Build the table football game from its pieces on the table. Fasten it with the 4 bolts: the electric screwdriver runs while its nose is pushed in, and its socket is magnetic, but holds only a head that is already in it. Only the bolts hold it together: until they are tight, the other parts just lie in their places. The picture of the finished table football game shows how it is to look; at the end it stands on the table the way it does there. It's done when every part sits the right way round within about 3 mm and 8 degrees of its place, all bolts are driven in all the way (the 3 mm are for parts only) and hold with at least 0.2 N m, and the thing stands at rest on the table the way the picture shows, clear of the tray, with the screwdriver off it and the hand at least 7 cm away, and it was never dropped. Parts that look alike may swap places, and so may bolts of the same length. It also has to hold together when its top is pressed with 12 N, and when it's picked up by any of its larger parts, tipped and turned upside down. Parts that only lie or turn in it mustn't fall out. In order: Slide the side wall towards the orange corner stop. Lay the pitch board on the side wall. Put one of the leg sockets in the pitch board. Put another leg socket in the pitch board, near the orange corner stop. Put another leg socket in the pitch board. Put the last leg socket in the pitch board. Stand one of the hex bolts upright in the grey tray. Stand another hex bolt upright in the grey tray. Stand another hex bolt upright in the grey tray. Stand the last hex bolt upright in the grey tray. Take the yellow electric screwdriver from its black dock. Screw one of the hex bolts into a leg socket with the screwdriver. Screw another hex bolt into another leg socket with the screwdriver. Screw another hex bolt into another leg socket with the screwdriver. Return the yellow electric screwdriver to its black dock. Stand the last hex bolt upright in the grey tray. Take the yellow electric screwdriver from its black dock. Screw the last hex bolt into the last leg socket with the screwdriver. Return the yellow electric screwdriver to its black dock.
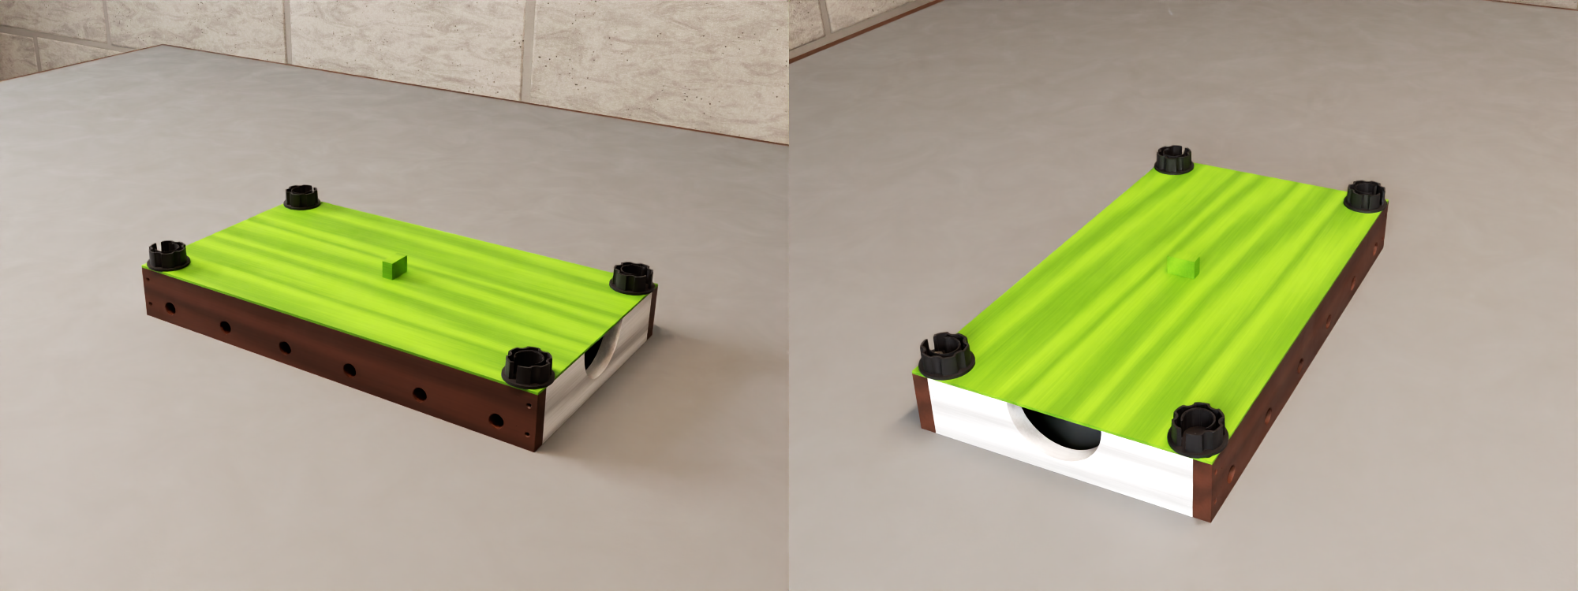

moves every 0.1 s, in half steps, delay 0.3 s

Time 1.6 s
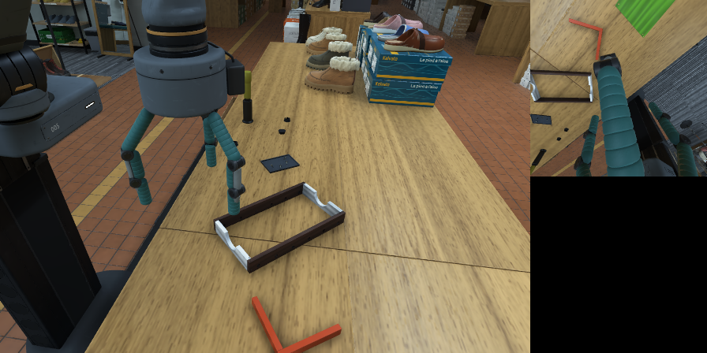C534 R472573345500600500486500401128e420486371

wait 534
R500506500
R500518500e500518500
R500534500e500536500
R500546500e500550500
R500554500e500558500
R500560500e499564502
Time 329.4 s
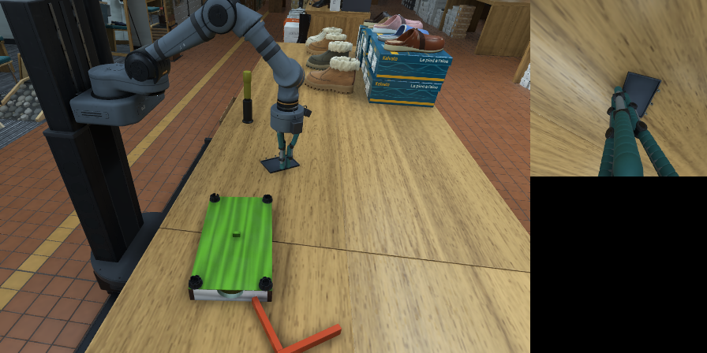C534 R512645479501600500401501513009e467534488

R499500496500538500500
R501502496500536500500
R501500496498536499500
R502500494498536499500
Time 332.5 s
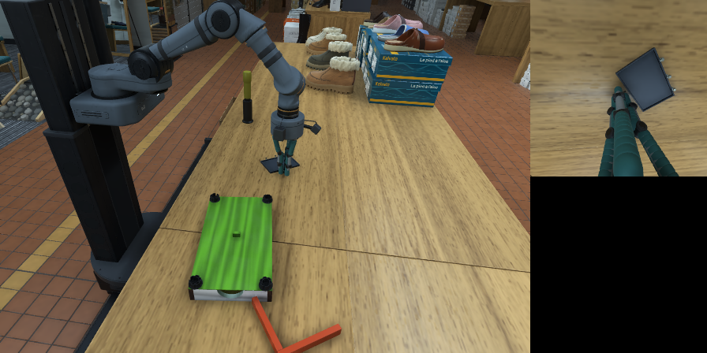C534 R513649476501600499442501581009e469537488

R499498497509510505500
R501492498521528513500
R500492500528528517500
R496496505529514515500
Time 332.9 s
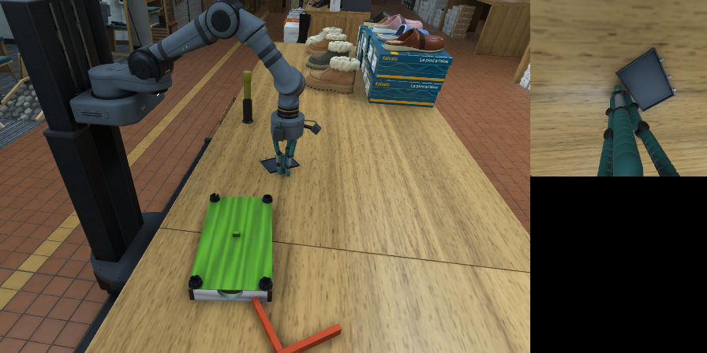C534 R513649476501600499442501581016e469537488

R495500509520504508500
R495502509510500503500
R496502507
R498500506
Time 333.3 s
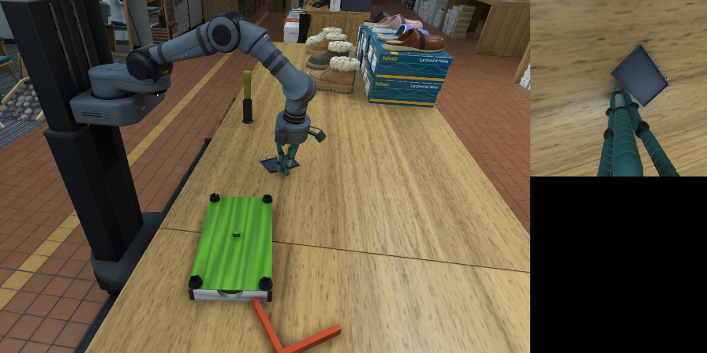C534 R513648476491598517456481588016e471545480

R498498506
R498500508
R496500507498500499500
R496500505492500498500
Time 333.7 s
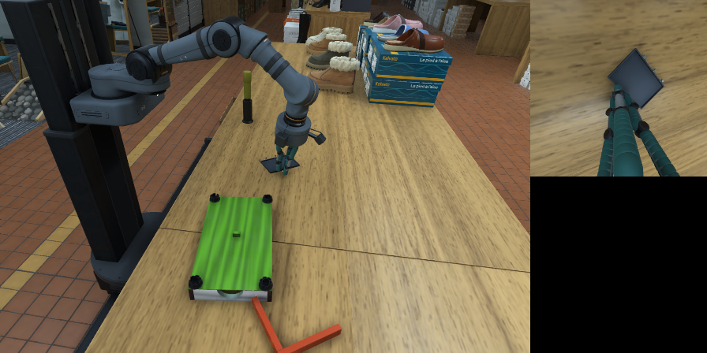C534 R512648478490597521456476587016e471546479

R496498505489500495500
R496498505487500494500
R496498507487500494500
R498498508487500494500
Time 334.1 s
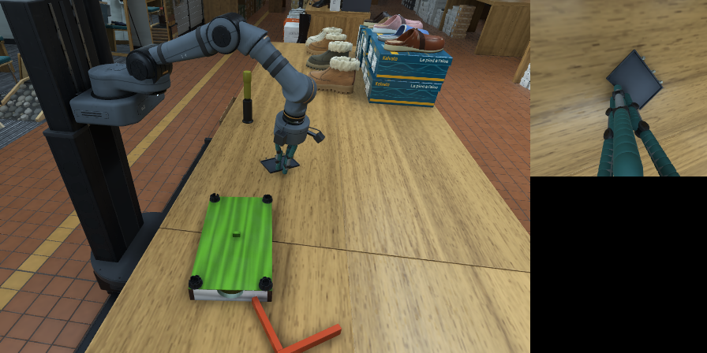C534 R511647479491598519456479587016e471544481

R498498508489500496500
R498500508489500496500
R498502508489500495500
R498502508491500495500
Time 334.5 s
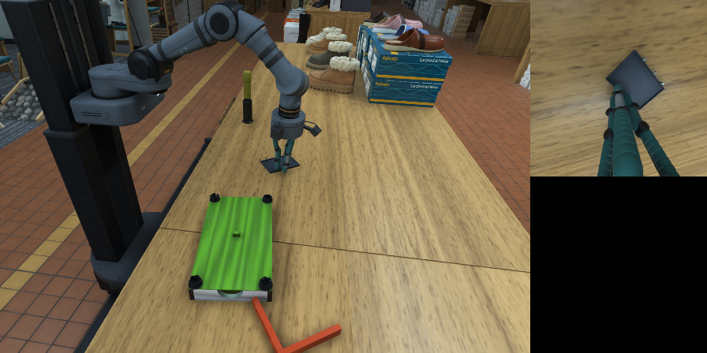C534 R511647479497600509455491589016e469537486

R497502510494500498500e498492508
R496502507
R494504505
R498504506
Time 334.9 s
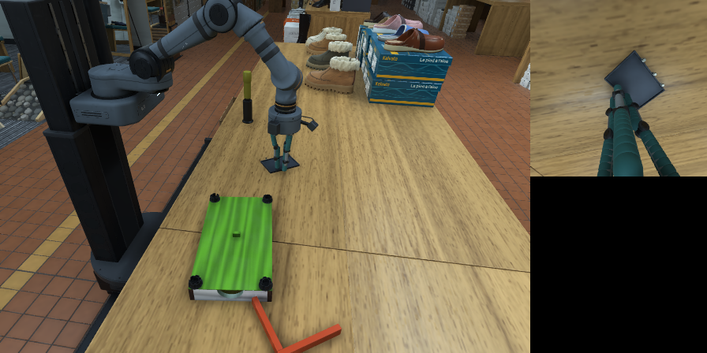C534 R511646480501600501455500589016e468533491

hold
hold
hold
hold
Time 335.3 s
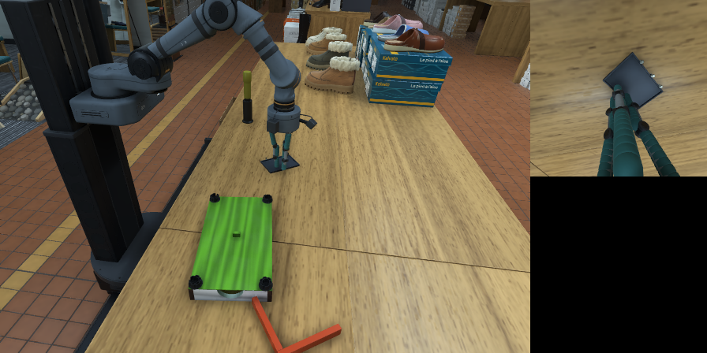C534 R510646482501600500455501589016e467532491

hold
hold
hold
R498502499
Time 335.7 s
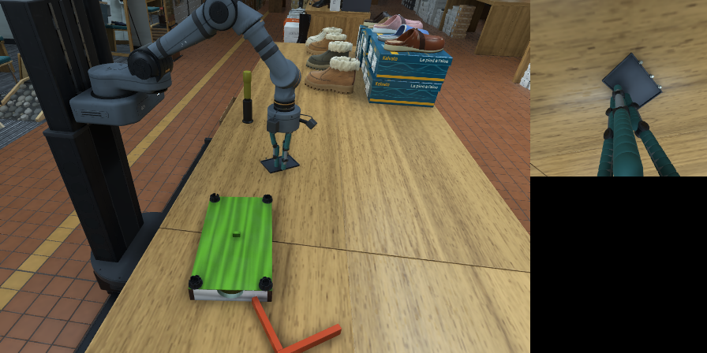C534 R510646482501600500455501589016e467532491

hold
hold
hold
hold
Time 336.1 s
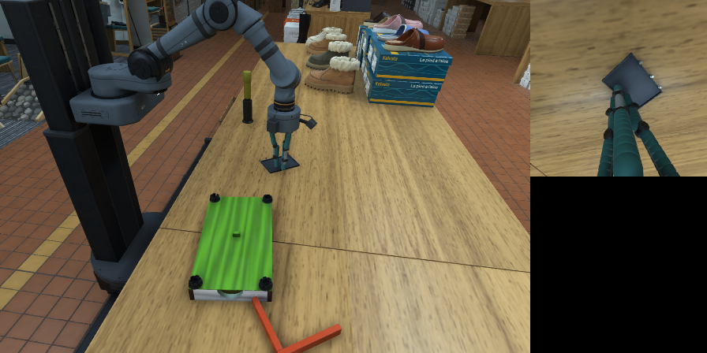C534 R510646482501600500455501589016e467532491

hold
hold
R500502500
R500498500
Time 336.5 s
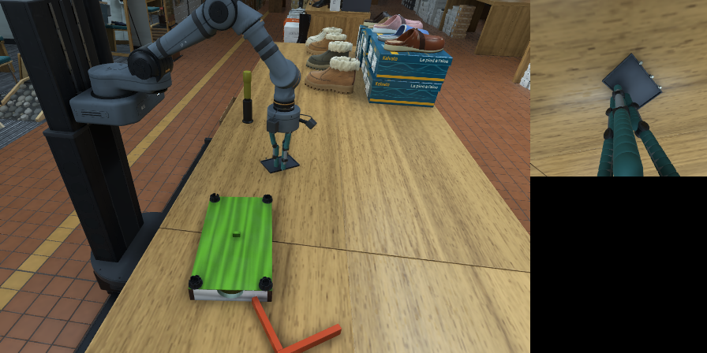C534 R510646482501600500455501589016e467532491

R498492499
R498488499
R500488500500500500526
hold
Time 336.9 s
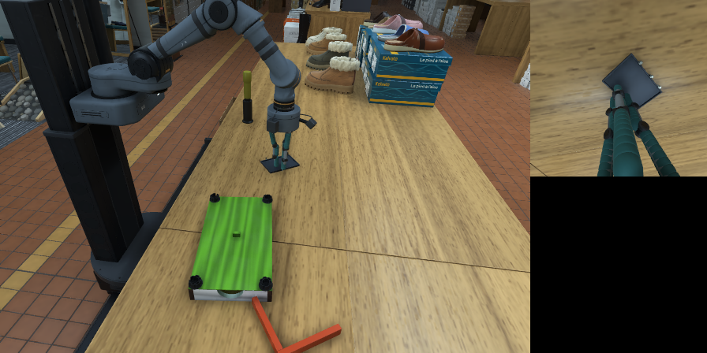C534 R510646482501600500455500589016e467532491

hold
hold
hold
hold
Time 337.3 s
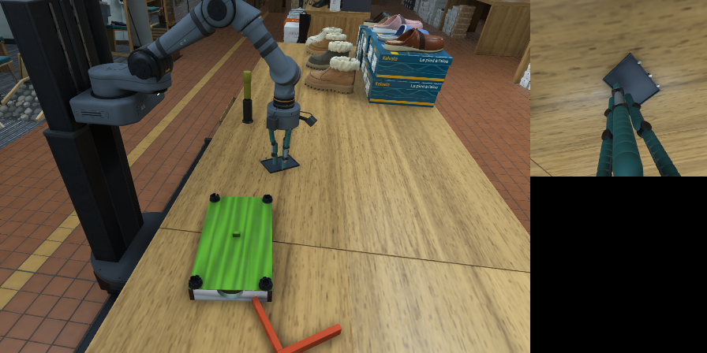C534 R510644482501600500455500589028e466531491

hold
hold
hold
hold
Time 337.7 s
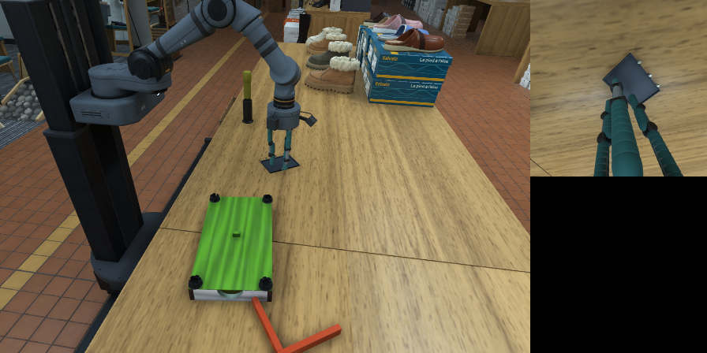C534 R510644482501600500455500589042e466531491

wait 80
R500494500
R500480500e500480500
R500464500e502464501
R500454500e504452501
R500456500e502454501
R500464500e503462499
R498480499
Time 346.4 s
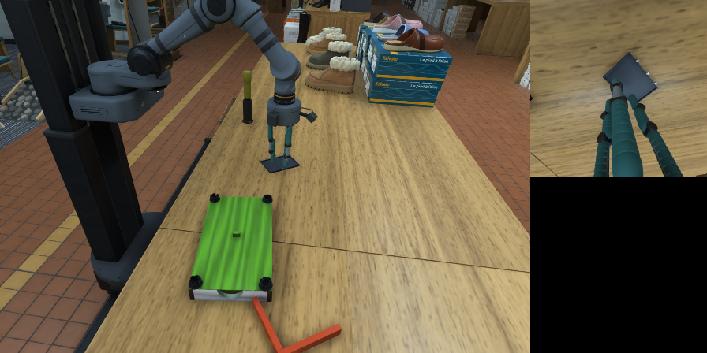C534 R510639482501600500455500589042e466526491

hold
hold
hold
hold
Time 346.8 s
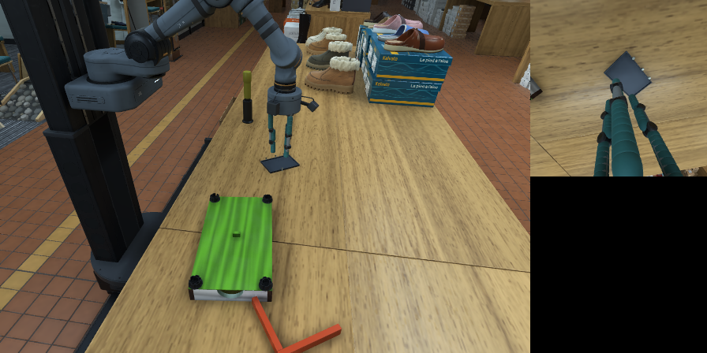C534 R510632482501600500455500589042e466519491

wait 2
R499498502500500500510
R497494510500494500500
R492486520500486500500
R485470541500472500500
R481456559500460500500
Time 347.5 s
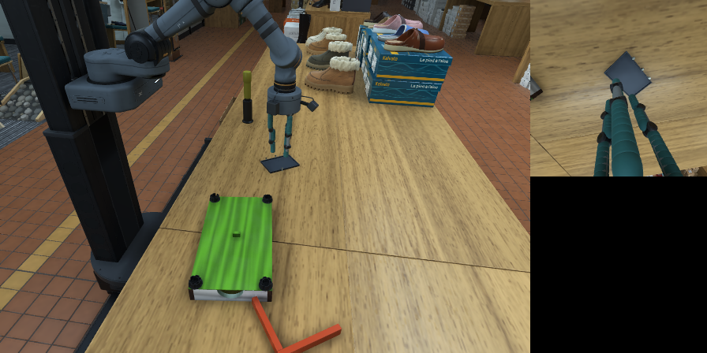C534 R510632482501600500455500589042e466519491

R477448573499454502500
R475446578499450502500
R475446580499448502500
R473446580499448502500
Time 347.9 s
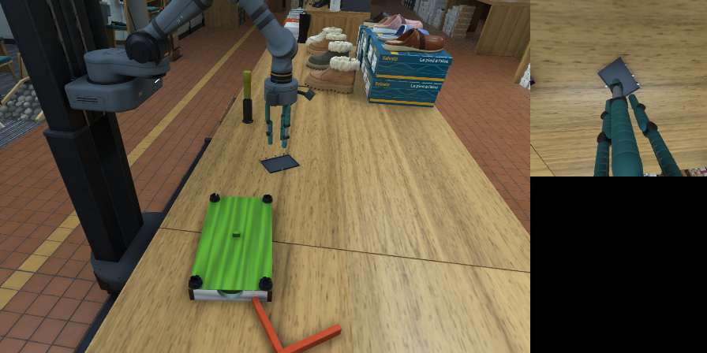C534 R507626490501600500439501579042e462513496

R470444581501448503500
R470442581501448503500
R470440581499448502500
R469438580499448502500
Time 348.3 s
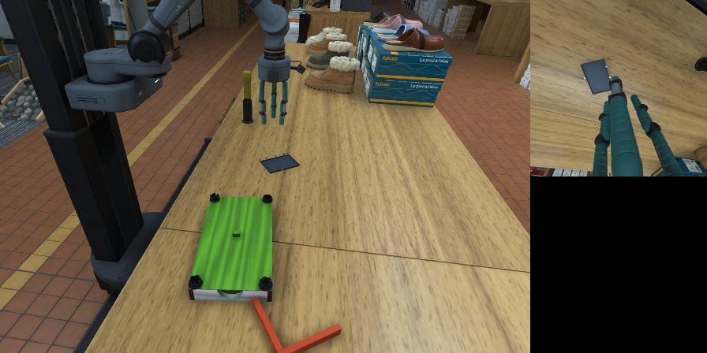C534 R502614507501600499414502550052e454504507

R466438582501448503500
R468440582501446503500
R469448587499444502500
R467460590499442502500
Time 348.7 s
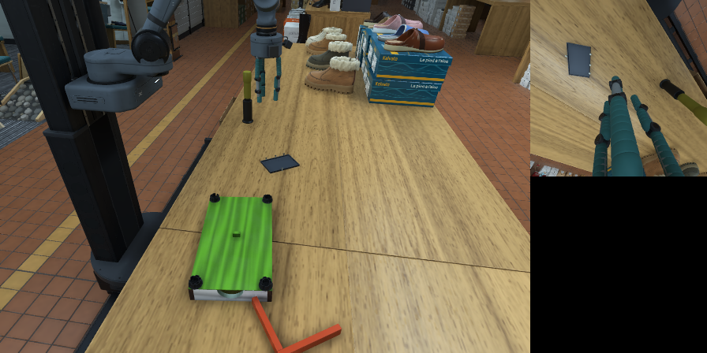C534 R495601525501600499401501513052e444497515

R466478594499440502500
R466492594501438503500
R469502593501438503500
R469506591499440502500
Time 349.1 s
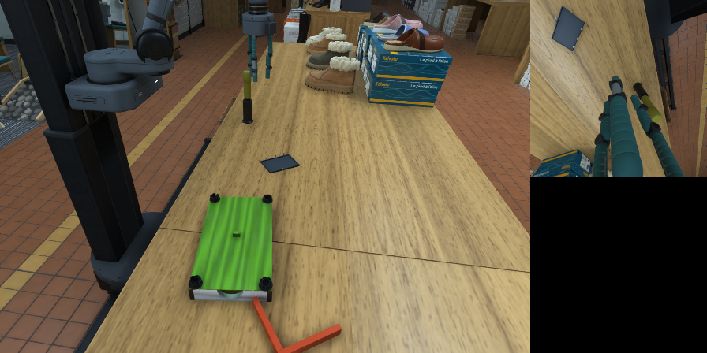C534 R488590543501600499404501472052e436494523

R473506588499442502500
R475504578502450501500
R482504557502464501500
R490502532502478501500
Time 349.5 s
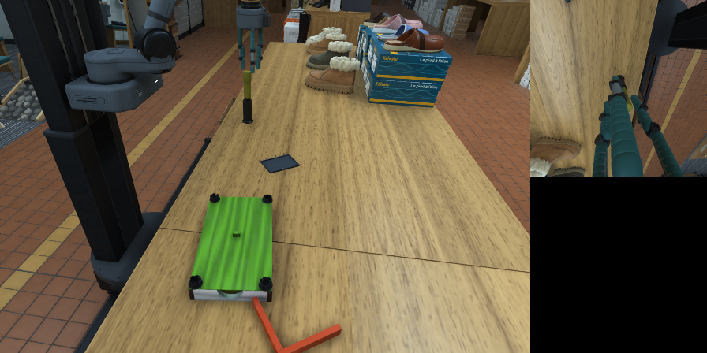C534 R481589563500600499427500432052e435495533

R498500514
hold
R500500500
hold
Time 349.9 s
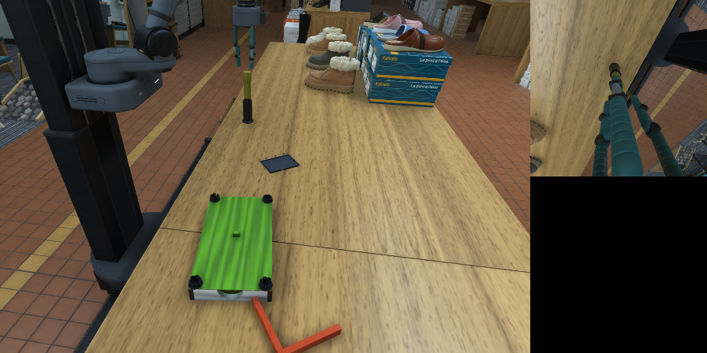C534 R477590576500600499450500414052e435496540

hold
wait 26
R500504500
R500514500
R500526500
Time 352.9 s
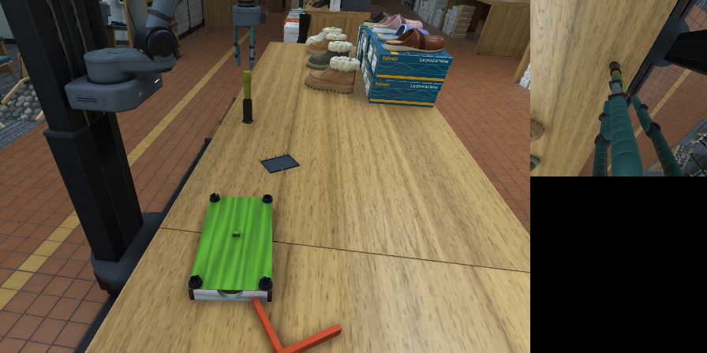C534 R477590577500600500450500413052e435496540

R499538502
R499546502
R498552499
R499548497
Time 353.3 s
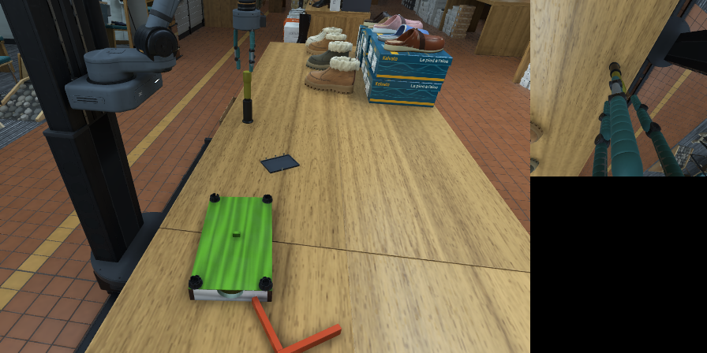C534 R477594577500600500450500413052e436497541

R499538497
R501524498
R500510500
R500502500
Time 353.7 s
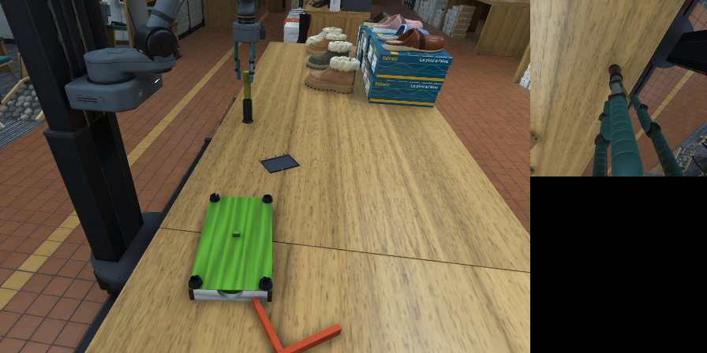C534 R476604577500600500450500413052e439499543

hold
R500500500500500500460
R500500500500500500460
R500500500500500500460
R500500500500500500460
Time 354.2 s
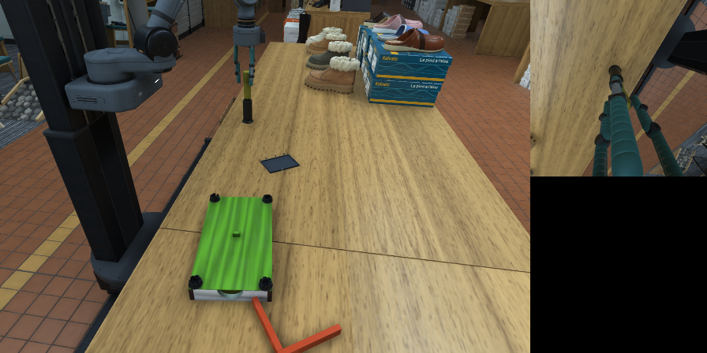C534 R476607577500600500450500413052e440500544

R500500500500500500490
R500500500500500500490
R500500500500500500490
hold
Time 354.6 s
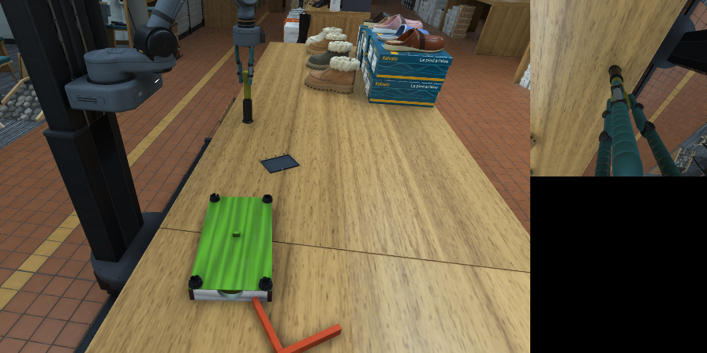C534 R476607577500600500450500413034e440500544

hold
hold
hold
hold
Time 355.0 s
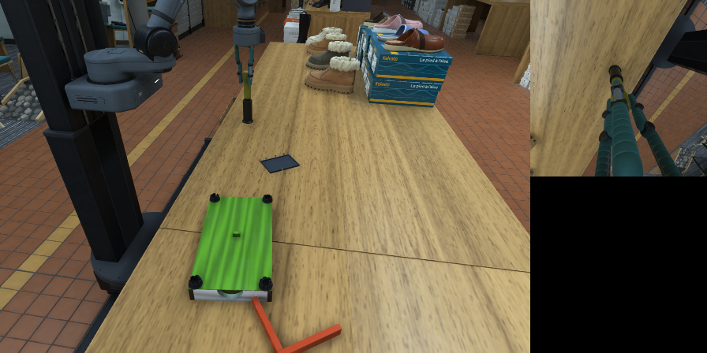C534 R476607577500600500450500413034e440500544

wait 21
R500496500
R500484500
R500464500
R500438500
R501420503
R504414501
R508418488
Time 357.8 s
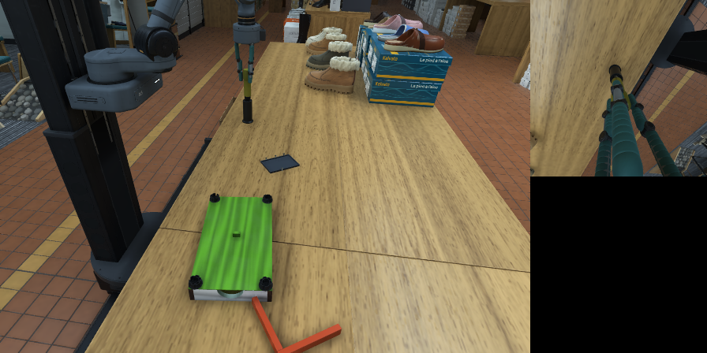C534 R476603576500600500450500413034e438499543

R518430462
R530450436
R541476414
R546498406
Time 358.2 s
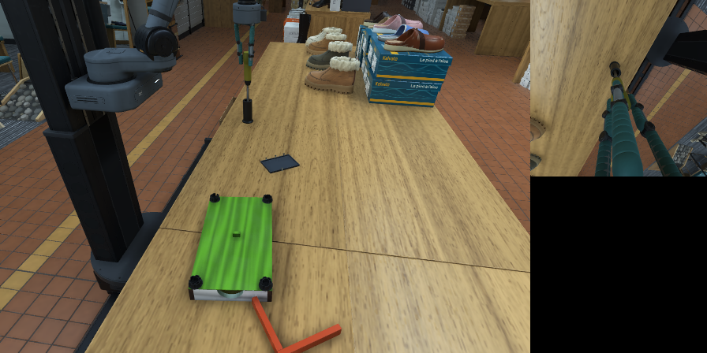C534 R477586576500600500450500413034e434495539

R547512404
R544520407
R544526407
R546528407
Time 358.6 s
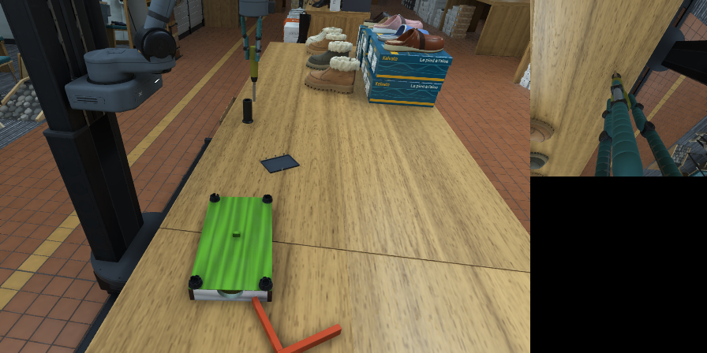C534 R485580559500600500450500413034e435494530

R545530409
R545532411
R543532409
R544530407
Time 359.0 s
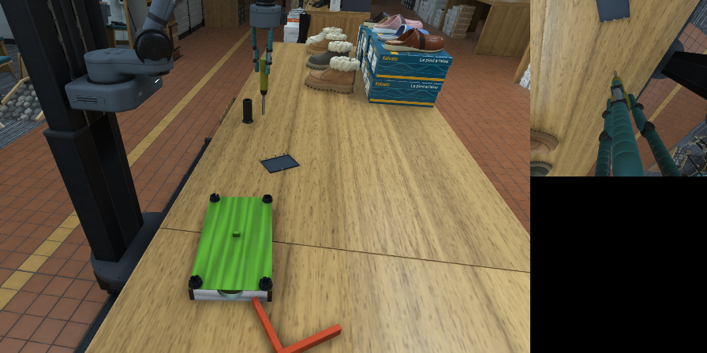C534 R495585539500600500450500413034e441496520

R545530409
R546530414
R543532423
R534532439
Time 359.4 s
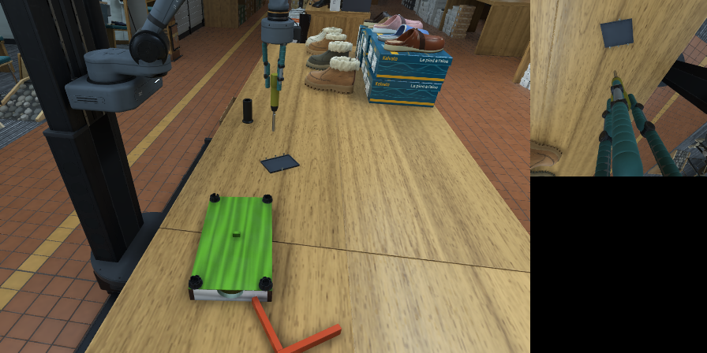C534 R505593519499600500450500413034e449501511

R520530464
R507522485
R499510497
hold
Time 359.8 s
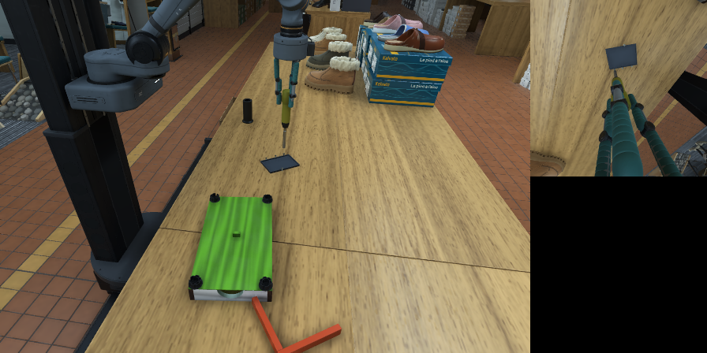C534 R513600503499600500450500413034e458508503

hold
hold
hold
hold
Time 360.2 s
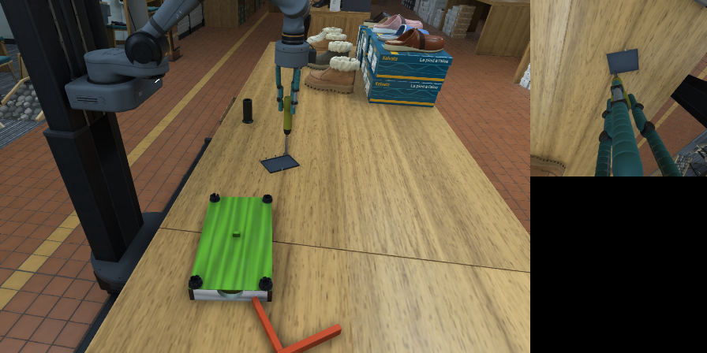C534 R514603501500600500450500413034e459509502

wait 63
R499498502
R496500507
R494500513
R491500514
R492500512
R496502507
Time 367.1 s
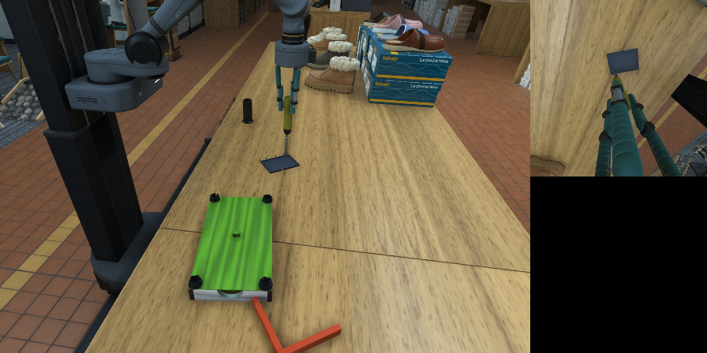C534 R514603501500600500450500413034e459509502

hold
R500502500
hold
hold
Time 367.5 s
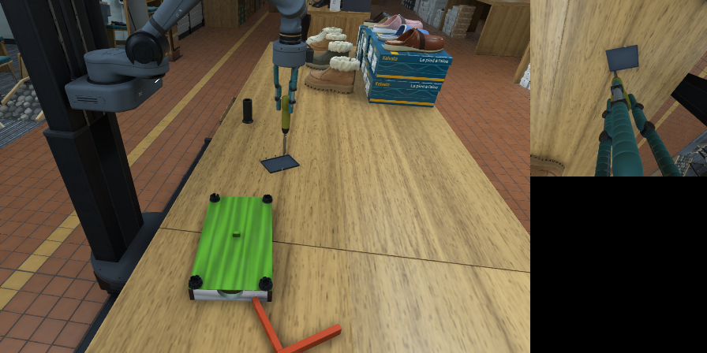C534 R513604503500600500450500413034e458508503

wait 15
R498498499
hold
hold
hold
hold
